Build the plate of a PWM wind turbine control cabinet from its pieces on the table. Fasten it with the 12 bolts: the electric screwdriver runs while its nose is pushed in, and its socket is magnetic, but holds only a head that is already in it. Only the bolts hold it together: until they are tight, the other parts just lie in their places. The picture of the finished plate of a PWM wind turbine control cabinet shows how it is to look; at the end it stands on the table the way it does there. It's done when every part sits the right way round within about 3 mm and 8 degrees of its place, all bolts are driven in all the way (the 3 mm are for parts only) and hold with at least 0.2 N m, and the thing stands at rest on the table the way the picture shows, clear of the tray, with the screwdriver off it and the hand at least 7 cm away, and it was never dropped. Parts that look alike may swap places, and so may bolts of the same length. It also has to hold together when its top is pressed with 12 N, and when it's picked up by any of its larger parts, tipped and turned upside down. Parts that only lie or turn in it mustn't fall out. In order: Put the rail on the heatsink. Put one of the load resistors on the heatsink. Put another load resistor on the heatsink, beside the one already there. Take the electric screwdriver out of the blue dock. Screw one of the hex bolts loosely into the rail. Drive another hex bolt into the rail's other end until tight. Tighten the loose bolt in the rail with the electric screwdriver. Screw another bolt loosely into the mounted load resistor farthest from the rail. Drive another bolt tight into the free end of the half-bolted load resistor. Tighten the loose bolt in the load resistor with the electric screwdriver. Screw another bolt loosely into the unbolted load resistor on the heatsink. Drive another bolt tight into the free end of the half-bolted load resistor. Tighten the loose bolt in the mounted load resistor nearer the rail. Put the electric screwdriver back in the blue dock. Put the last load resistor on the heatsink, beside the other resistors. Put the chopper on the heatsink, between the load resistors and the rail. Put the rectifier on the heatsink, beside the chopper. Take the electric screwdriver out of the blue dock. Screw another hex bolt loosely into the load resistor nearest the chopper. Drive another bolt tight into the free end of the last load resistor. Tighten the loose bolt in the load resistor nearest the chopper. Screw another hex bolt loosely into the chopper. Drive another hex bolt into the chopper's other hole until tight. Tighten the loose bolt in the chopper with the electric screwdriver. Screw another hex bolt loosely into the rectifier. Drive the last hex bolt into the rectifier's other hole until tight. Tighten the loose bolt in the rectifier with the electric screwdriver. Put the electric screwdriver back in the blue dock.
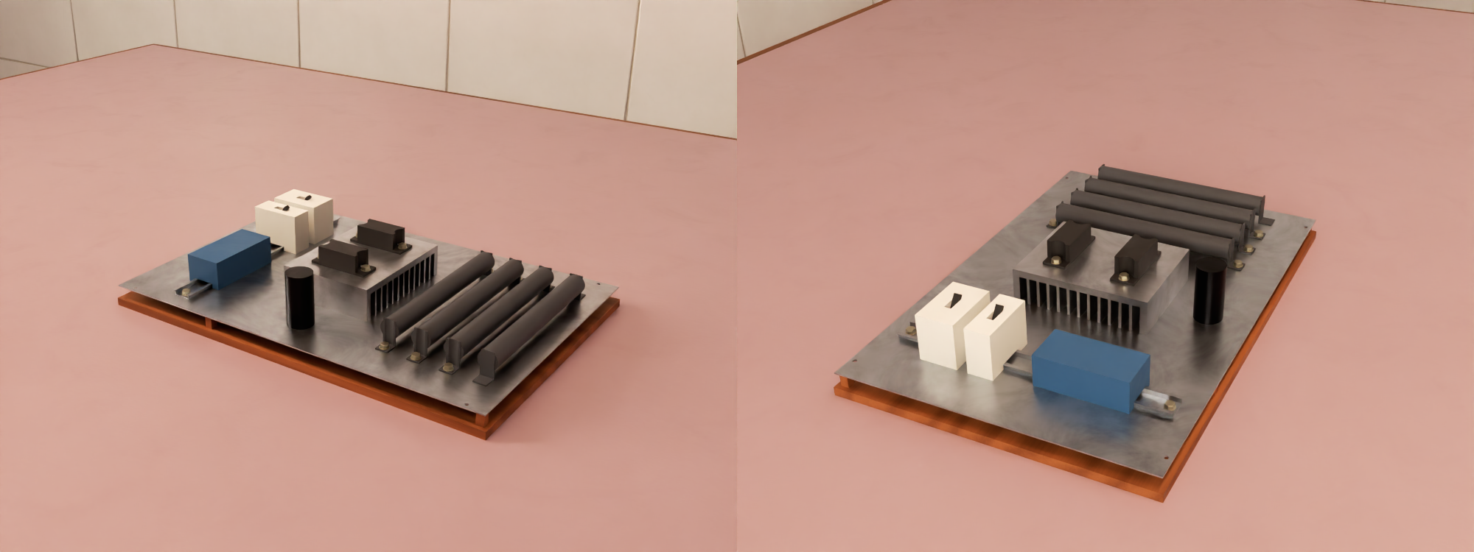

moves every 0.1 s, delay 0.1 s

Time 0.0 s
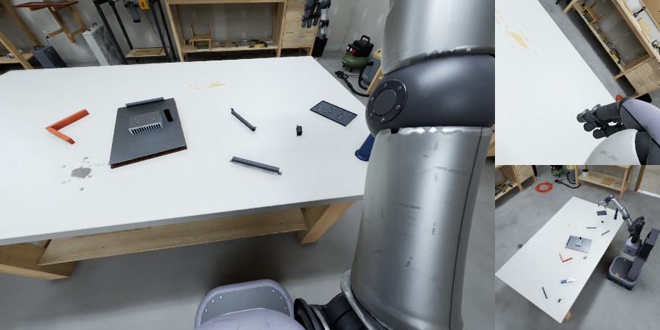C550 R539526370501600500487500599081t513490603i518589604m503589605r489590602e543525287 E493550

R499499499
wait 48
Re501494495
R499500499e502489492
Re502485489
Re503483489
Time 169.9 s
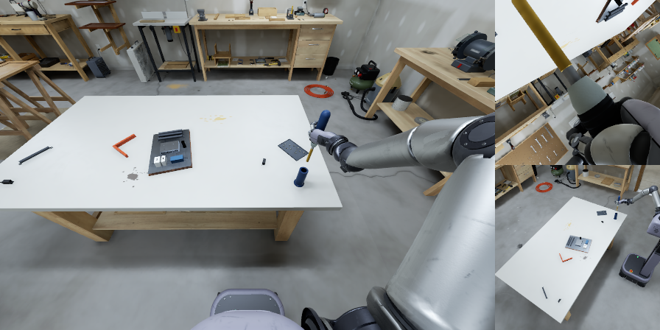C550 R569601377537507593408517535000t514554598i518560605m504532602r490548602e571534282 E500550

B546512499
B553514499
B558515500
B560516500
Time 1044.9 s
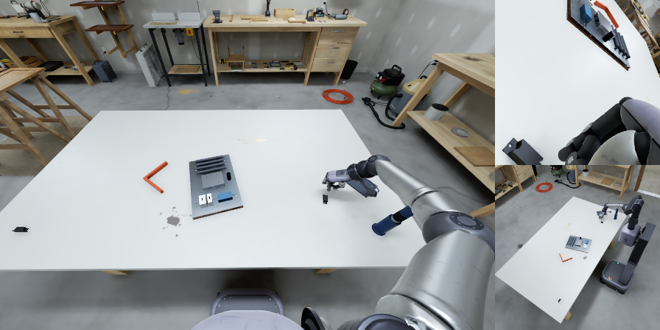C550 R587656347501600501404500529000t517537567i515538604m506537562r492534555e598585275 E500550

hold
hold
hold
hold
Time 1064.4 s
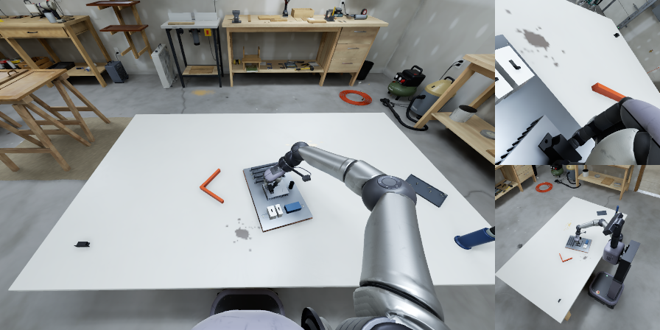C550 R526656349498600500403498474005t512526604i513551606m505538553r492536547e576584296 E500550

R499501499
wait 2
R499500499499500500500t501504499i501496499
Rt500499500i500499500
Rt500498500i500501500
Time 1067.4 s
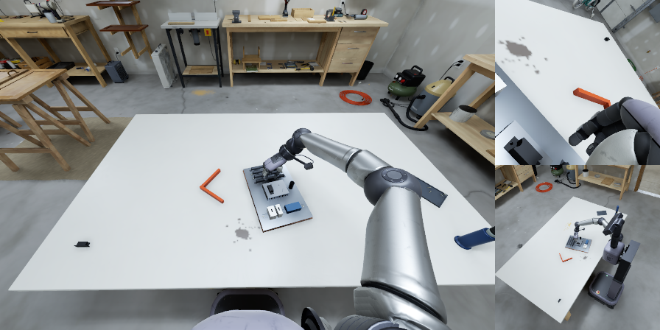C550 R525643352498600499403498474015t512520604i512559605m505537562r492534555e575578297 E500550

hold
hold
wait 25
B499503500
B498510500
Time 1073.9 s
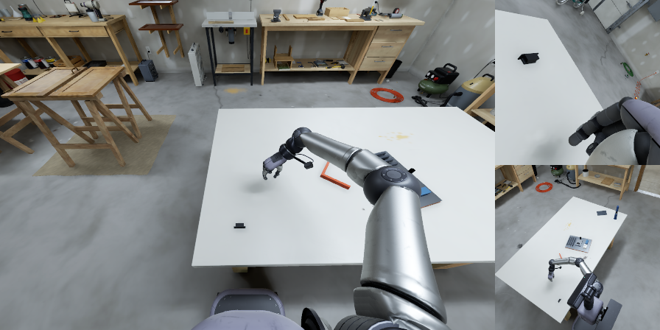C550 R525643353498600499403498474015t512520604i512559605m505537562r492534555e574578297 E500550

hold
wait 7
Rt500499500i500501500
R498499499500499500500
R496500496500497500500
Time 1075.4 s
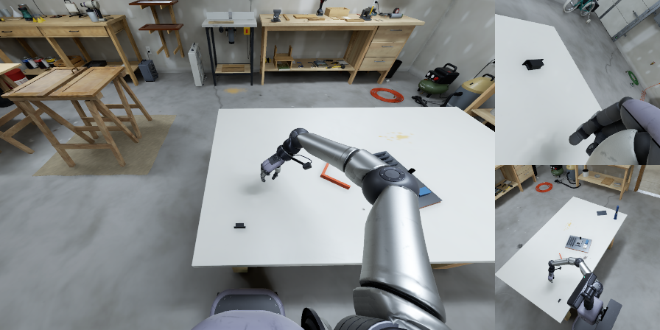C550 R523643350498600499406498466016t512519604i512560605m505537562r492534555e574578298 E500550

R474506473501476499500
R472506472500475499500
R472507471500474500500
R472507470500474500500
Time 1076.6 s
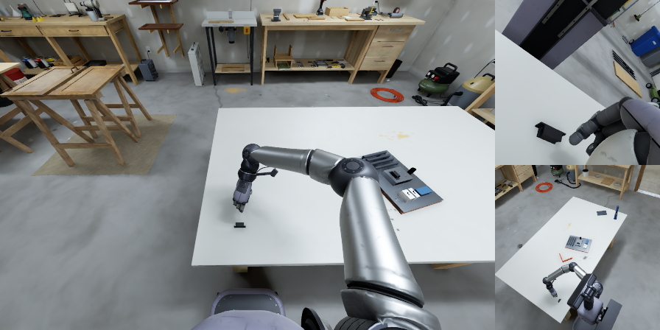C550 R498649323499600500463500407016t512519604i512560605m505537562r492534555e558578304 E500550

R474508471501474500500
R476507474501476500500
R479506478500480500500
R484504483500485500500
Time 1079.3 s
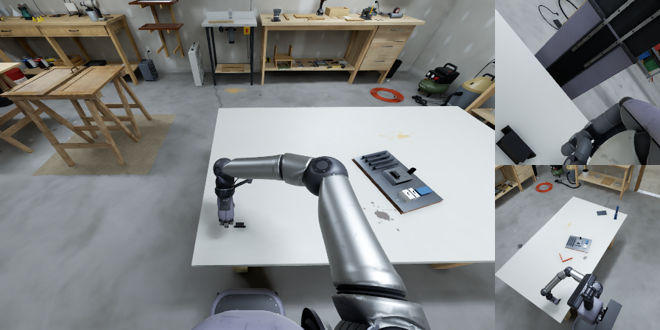C550 R486652312499600501501501400000t517538573i514544606m505537562r492534555e544579306 E500550

hold
Rt500500498
R500500499500501500500
R501501499500502500500
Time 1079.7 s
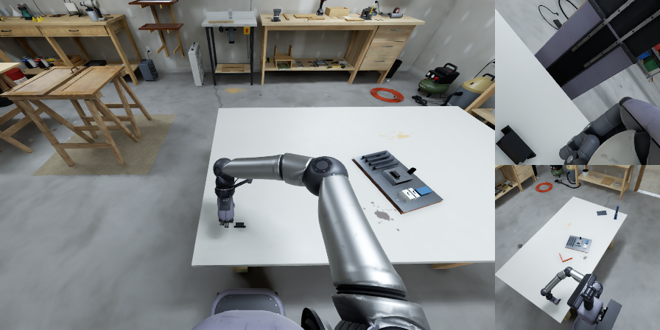C550 R486652312499600501501501400000t518537568i514540605m505537562r492534555e544579306 E500550

R503503500500505500500
R507508501500510500500
R511512502500514500500
R513515502500518499500
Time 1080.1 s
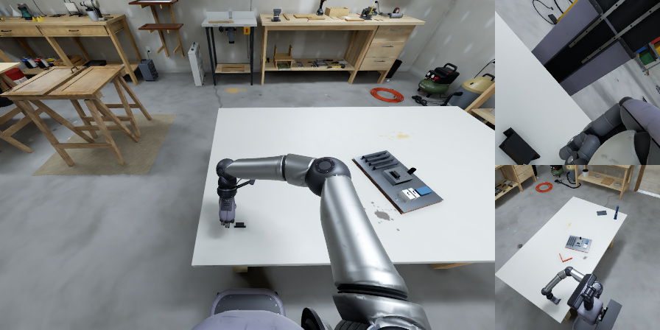C550 R488654312499600501494500400000t518537568i514540605m505537562r492534555e545580306 E500550

R513516502500519499500
R512516501500518500500
R511515501500516500500
R508512501500511500500
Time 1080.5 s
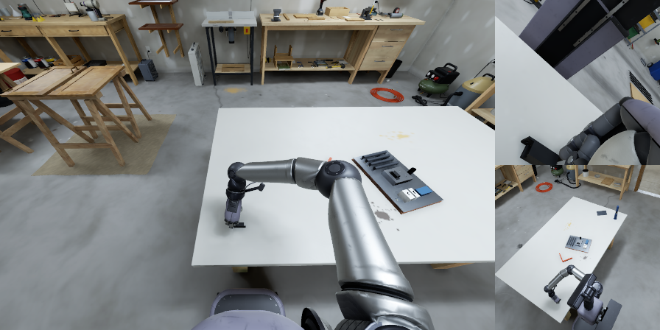C550 R492659313499600501474500403000t518537568i514540605m505537562r492534555e551581305 E500550

R504508500
R501505499
R500502498
R500502495
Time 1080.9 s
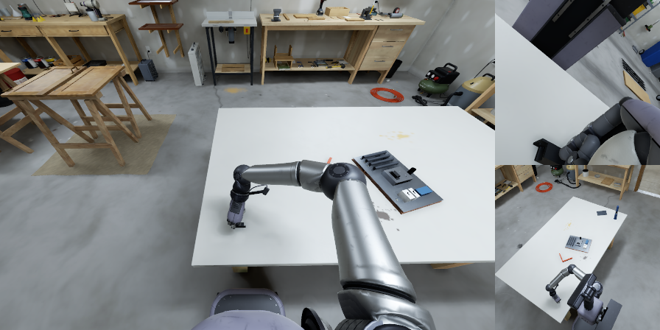C550 R494662313499600501467500405000t518537568i515540604m505537562r492534555e554583305 E500550

R500502494
R500502492i500502501
R500503492
R500504492
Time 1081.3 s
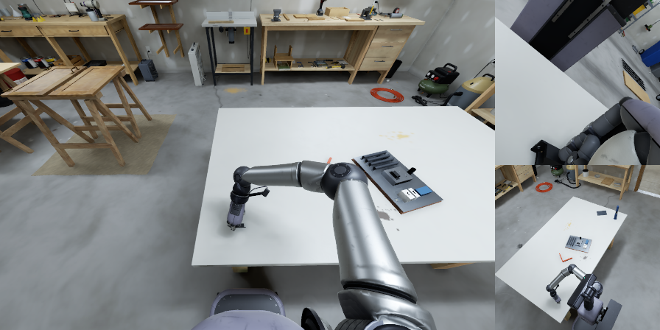C550 R493662311499600501467500405000t518537568i515539604m505537562r492534555e555583305 E500550

R500504492
R500505492i499503501
R500505492
R500504492
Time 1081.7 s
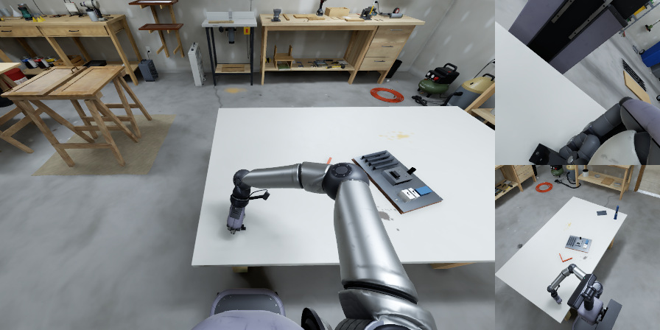C550 R494663308499600501467500405000t518537568i514541605m505537562r492534555e556582304 E500550

R500502491
R500497490i500499500
R500493490i500498499
R499487492e507494499
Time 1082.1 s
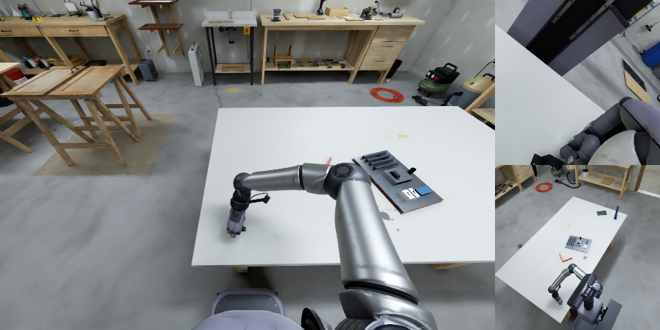C550 R494663306499600501467500405000t518537568i514541605m505537562r492534555e556582304 E500550

R499484494
R500485496i500499500
R500489498i500498500
R499494499i500499500
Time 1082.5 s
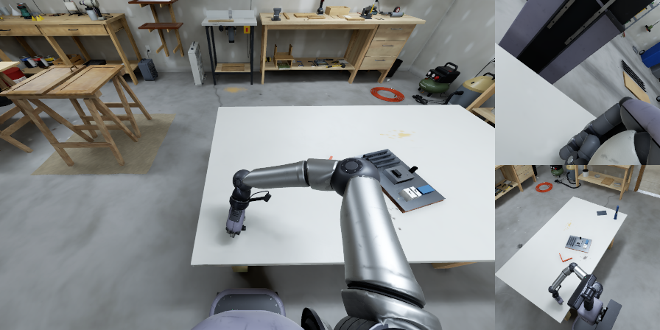C550 R494657304499600501467501405000t518537568i514540605m505537562r492534555e558578304 E500550

R498497499500499500500i500501500
R497496501500496500500
R496494504500492500500
R494491508500487500500
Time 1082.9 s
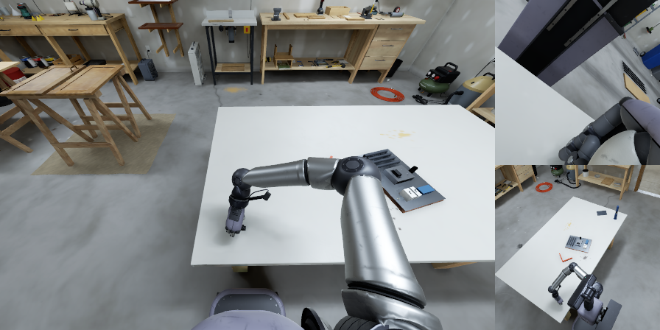C550 R493655304499600501469500405000t518537567i515539604m505537562r492534555e558577304 E500550

R492489511500483500500i500501501
R490488512500481500500
R490488512500481500500
R492490510500484500500
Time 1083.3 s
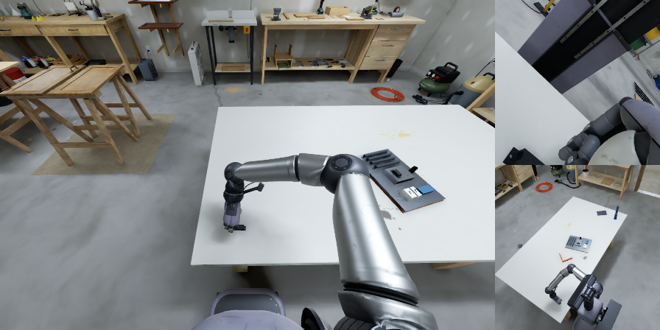C550 R491652308499600500487500401000t518537567i515539604m505537562r492534555e553576305 E500550

R494492507500487500500
R496495504
R497496502
R498498501501498500500
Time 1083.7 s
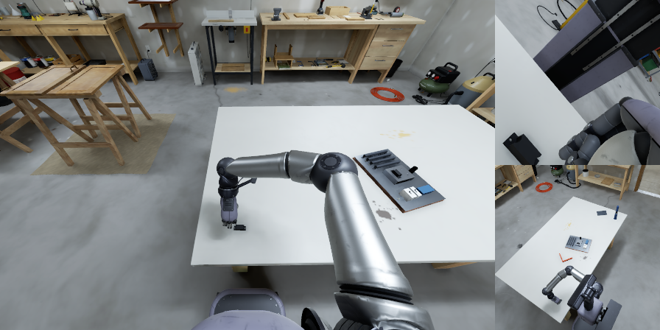C550 R489650310499600500500500400000t518537567i515540604m505537562r492534555e547576306 E500550

hold
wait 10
Ri500501500
Rt500500505i499506502
Rt499495521i498520504
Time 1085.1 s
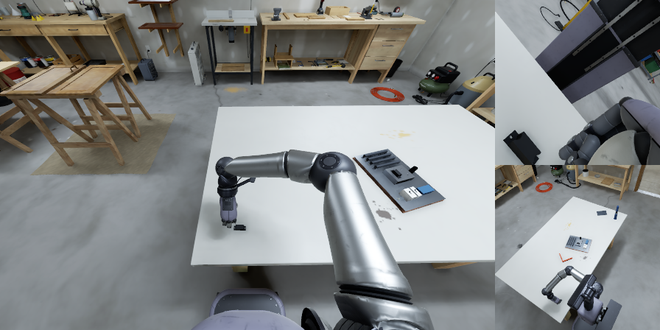C550 R489649310499600501502501400000t518537567i515540604m505537562r492534555e546575306 E500550

Rt497477535i498534503
Rt496457531i499541498
Rt497459517
Rt498472502
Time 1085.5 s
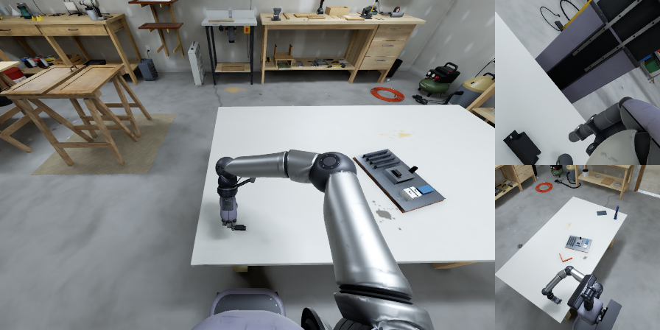C550 R489649310499600501502501400022t515519601i513571608m505537562r492534555e546575306 E500550

Rt499488498i500507498
Rt499494498
hold
R500500499t500510501i500493501
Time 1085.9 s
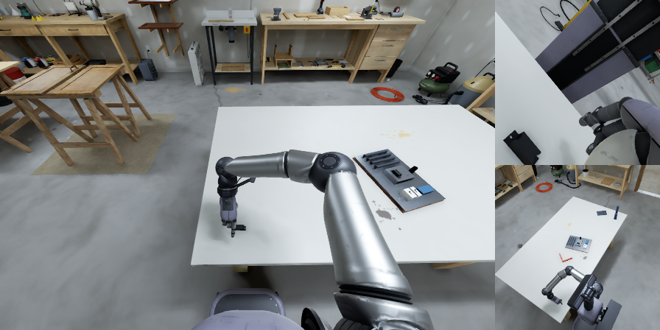C550 R489649310499600501502501400060t513490604i513588604m505537562r492534555e546575306 E500550

R501501499t500514501i500488501
R503504498500501500500i500489501
R506509498500502499500i500487500
R509514497500503499500t500507500i500487500
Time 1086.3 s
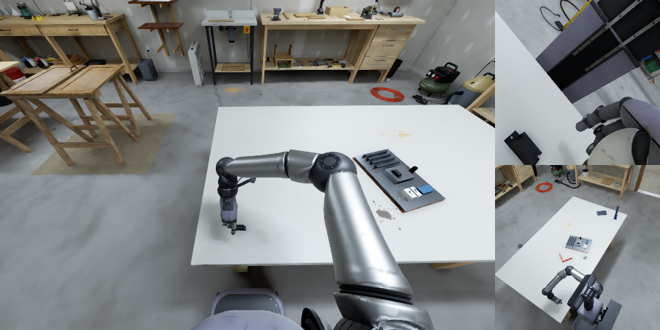C550 R489650310499600501501501400044t513500604i513578605m505537562r492534555e547576306 E500550

R511517497t500507499i500488500
R511518497500503500500t500502498i500489500
R508517498t500508499i500495500
R505516499t500509500i500496500
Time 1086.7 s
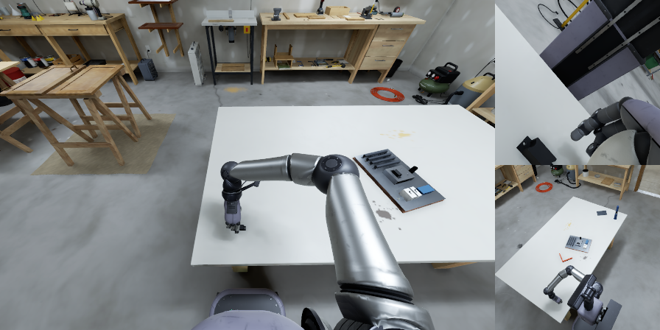C550 R492655310499600501498501400029t513509605i513564605m505537562r492534555e549578305 E500550

R502514500t500501500i500498500
R500512500t500504500i500492499m500500499r500500498
R499511500t500506499i501490498m500500497
R500510500r500500497
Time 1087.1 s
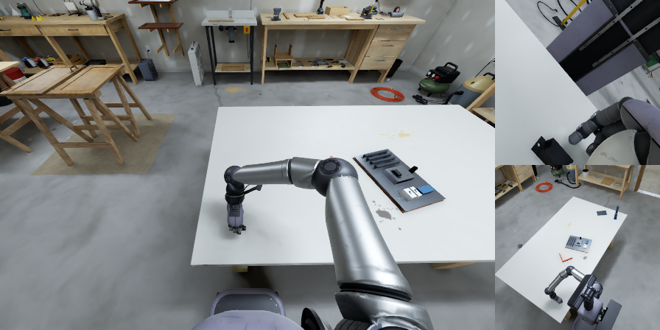C550 R494660309499600501497501400022t513514605i513559605m505537562r492534555e549580305 E500550

Rt500507499m500500497
R500504499t500500501i499508502m500500502r500500502
hold
hold
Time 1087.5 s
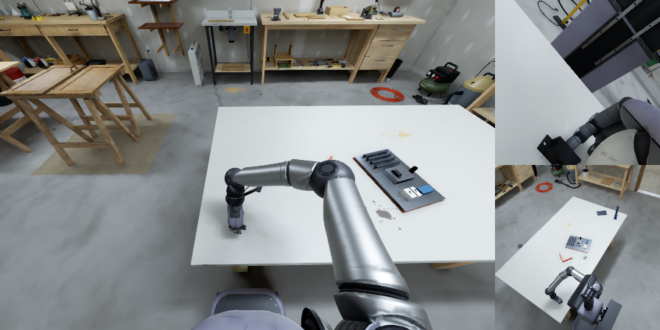C550 R494662310499600501497501400011t513521604i514552604m505536559r492534553e548582305 E500550

Rt500503500i500498500m500500502
Rt500507500i500494500
Ri500493500
Rt500506500i500494500
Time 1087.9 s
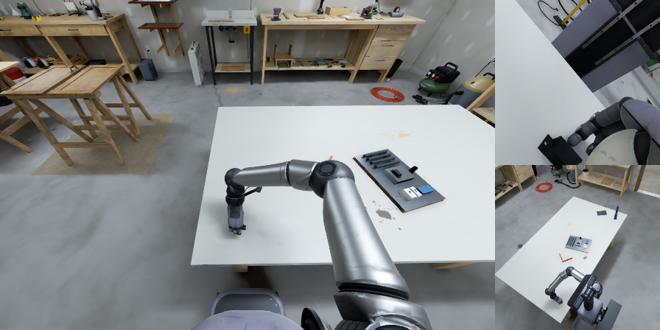C550 R494663310499600501497501400012t513522605i513557606m505536562r492534555e548582305 E500550

Rt500505500i501493500
Rt500503500
Rt500504498i501494498m500500499
Rt500509497i501491496m500500497r500500497
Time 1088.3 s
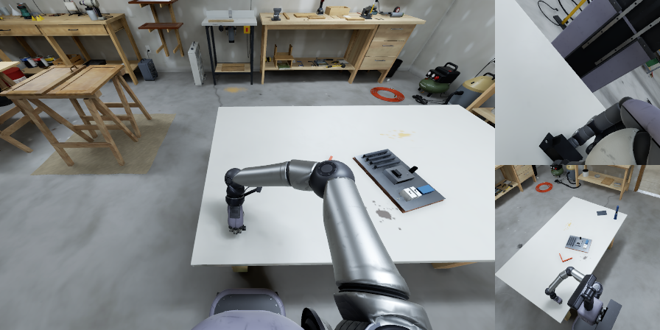C550 R494663310499600501497501400006t513526605i513552607m505536563r492534555e548582305 E500550

hold
Rt501511497i501491497m500500497
Rm500500497r500500498
Rr500500498
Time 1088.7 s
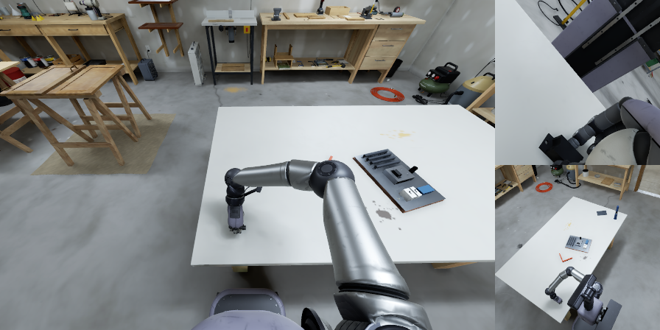C550 R494663310499600501497501400005t512526605i513550605m506537560r492534553e548582305 E500550

Rm500500497r500500498
R500496499r500500498
R500493500m500500497r500500498
R500487500r500500498
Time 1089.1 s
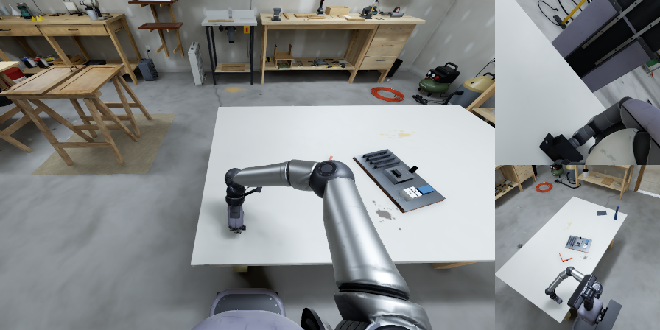C550 R494662310499600501497501400005t513527604i513551605m506537556r492534550e548582305 E500550

R499482500m500500498r500501498
R499478500m500501498
R500476500r500501499
R500480499r500501499
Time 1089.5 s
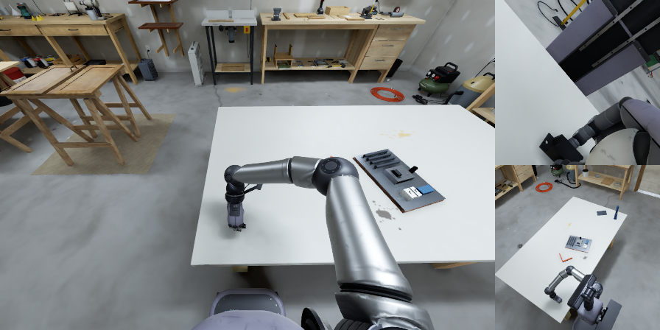C550 R494658310499600501497501400005t513527604i513551605m506537554r492535548e549579305 E500550

R500486499
hold
hold
hold
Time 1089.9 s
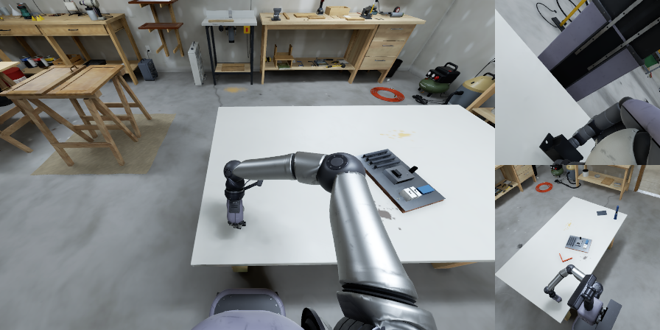C550 R494653310499600501497501400005t513527604i513551605m506538553r492536547e550575305 E500550

hold
hold
Rt502510497
hold
hold
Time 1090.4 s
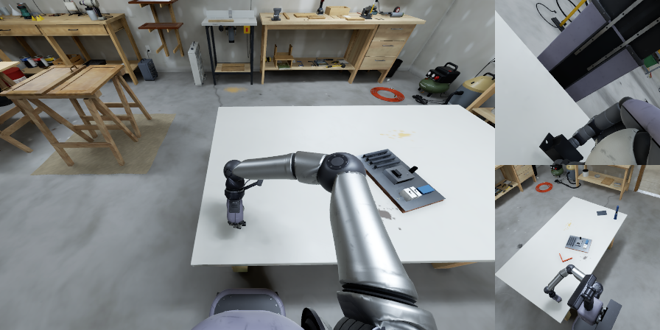C550 R494653310499600501497501400005t513527604i513551605m506538553r492536547e550575305 E500550

hold
hold
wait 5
B500499500
B500491500
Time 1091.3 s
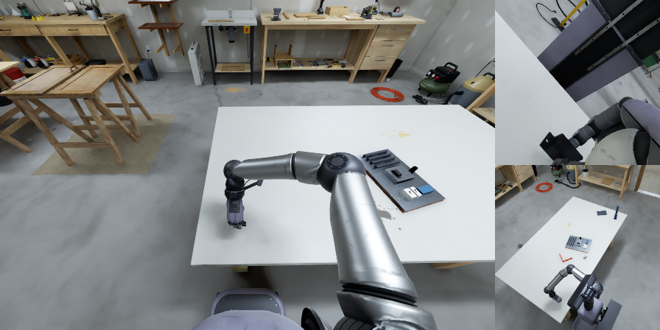C550 R494653310499600501497501400005t513527604i513551606m506538553r492536547e550575305 E500550

B500478500
Rt500509498 B500464500
B500453500
B500445500
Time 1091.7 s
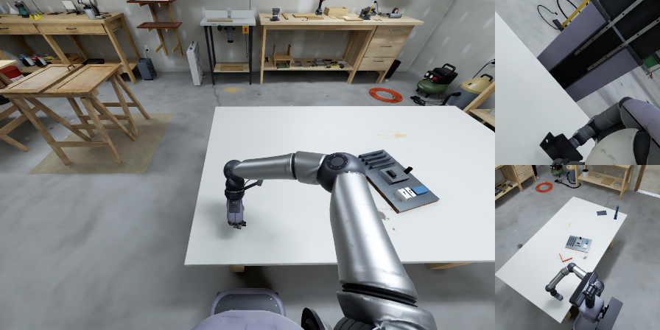C550 R495653310500600501497501400005t513527604i513551606m506538553r492536547e552575305 E500550

B501441500
B501441501
B500444501
B500451500
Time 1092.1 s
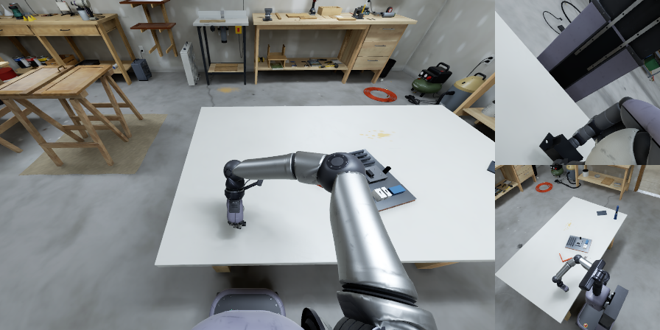C550 R494653310499600501497501400005t513527605i513551606m506538553r492536547e550575305 E500550

R498499499 B500462500
B500475500
B500488500
Rt501510497 B501493500
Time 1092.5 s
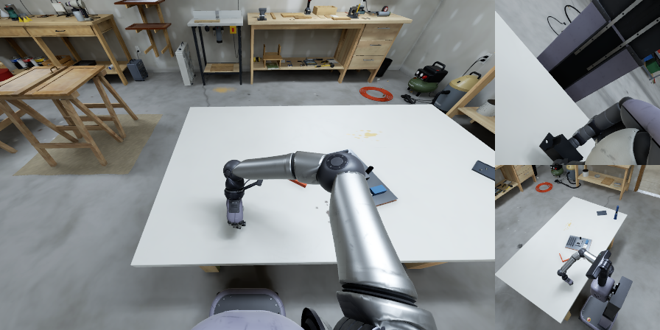C550 R493653310499600501497501400005t513527605i513551606m506538553r492536547e549575305 E500550

B504486500
B507473500
B510461500
B512452500
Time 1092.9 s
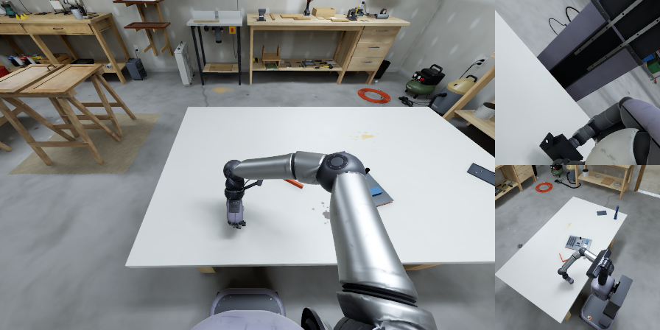C550 R495652310500600501497501400005t513527605i513551606m506538553r492536547e552575306 E500550

B514445500
B515441501
B515438501
B515438500
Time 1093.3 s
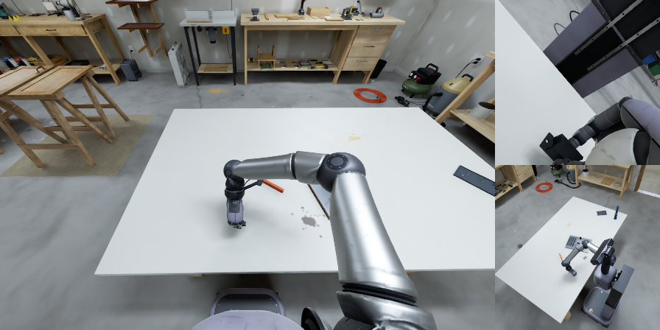C550 R494652310499600501497501400005t513527605i513551606m506538553r492536547e551575305 E500550

B515440500
B514445500
B512452500
B510461500
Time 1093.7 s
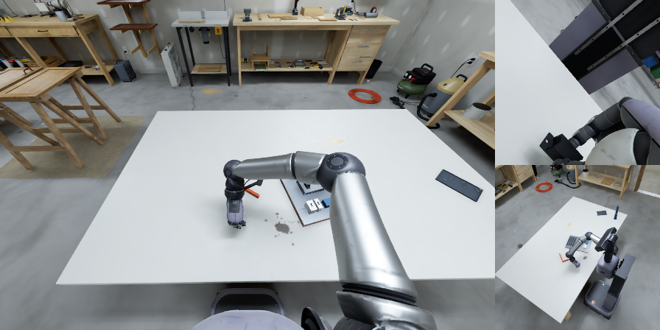C550 R494653310499600501497501400005t513527605i513551606m506538553r492536547e550575305 E500550

B507472500
B504483500
hold
hold
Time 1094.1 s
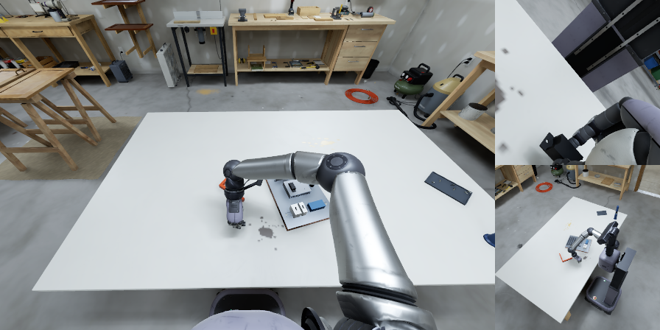C550 R493653310499600501497501400005t513527605i513551606m506538553r492536547e549575305 E500550

hold
hold
hold
hold
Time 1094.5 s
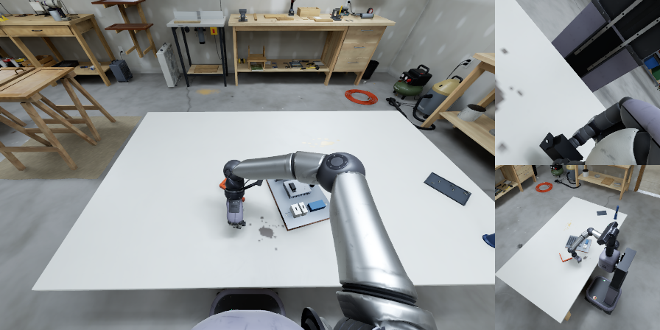C550 R494653310499600501497501400005t513527605i513551606m506538553r492536547e551575305 E500550

hold
hold
hold
hold
